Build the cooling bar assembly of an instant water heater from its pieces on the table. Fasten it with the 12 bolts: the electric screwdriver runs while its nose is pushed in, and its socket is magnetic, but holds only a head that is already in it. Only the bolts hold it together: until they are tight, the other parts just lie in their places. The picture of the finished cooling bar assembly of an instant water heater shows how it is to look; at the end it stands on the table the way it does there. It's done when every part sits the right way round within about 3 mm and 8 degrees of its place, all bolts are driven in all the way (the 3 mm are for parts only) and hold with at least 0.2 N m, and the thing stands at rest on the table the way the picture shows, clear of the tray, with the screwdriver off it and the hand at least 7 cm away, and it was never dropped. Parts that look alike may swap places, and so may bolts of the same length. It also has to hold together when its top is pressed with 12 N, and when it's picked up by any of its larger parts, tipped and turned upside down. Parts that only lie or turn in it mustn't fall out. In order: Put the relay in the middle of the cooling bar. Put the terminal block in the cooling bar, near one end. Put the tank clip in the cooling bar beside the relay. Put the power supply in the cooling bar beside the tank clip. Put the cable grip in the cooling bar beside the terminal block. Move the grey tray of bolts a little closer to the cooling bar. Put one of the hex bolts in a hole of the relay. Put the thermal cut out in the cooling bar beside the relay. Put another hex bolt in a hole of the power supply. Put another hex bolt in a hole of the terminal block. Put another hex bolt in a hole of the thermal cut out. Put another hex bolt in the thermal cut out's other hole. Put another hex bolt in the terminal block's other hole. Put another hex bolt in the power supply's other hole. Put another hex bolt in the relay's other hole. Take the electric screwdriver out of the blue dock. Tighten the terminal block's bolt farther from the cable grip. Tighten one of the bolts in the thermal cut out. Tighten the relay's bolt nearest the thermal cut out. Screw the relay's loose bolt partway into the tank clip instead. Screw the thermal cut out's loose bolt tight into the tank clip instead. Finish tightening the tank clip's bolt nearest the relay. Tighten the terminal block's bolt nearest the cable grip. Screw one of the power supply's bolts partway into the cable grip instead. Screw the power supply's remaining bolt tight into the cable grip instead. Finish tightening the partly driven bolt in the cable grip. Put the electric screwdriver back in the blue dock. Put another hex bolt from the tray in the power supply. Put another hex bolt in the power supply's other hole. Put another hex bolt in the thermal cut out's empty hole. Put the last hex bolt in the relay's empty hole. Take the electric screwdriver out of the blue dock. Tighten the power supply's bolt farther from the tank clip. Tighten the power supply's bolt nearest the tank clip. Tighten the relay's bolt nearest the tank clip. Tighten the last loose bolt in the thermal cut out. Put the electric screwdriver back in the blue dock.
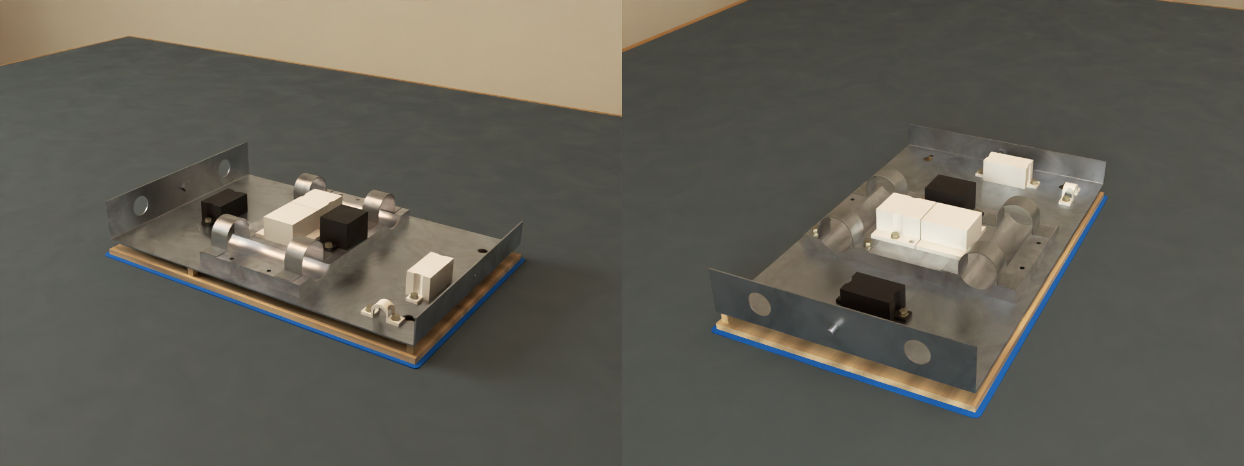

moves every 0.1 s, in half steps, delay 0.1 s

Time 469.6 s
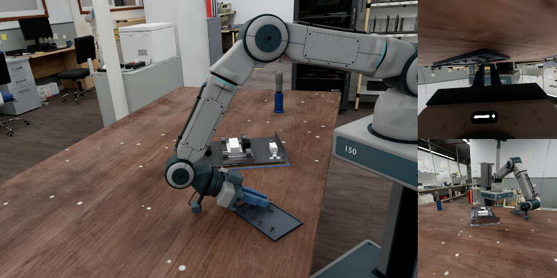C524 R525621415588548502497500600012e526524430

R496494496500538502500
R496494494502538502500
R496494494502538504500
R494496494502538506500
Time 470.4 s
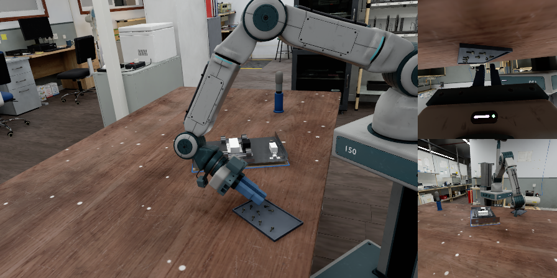C524 R523619413573554459550499587012e529514445

R496496496500538504500
R494494494498538502500
R496494494496538500500
R496494496494538496500
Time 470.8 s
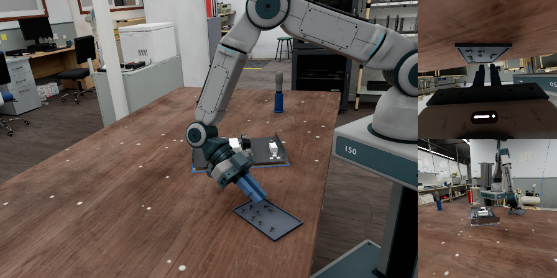C524 R522618412558556441572500570012e533509452

R496494496492536494500
R494496494492536494500
R494496494492536494500
R494494494494538496500e516494547
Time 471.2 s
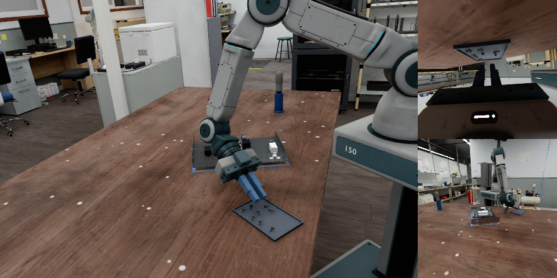C524 R521617411541551424588501548012e535508461

R494494494496538498500
R494504494498532500500
R496518494498524500500
R498528496498514500500
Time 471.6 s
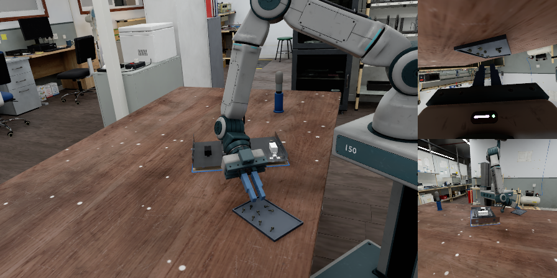C524 R520616410521548415597500524012e538506469

R500526500
R500518500500502500500
hold
R500502500
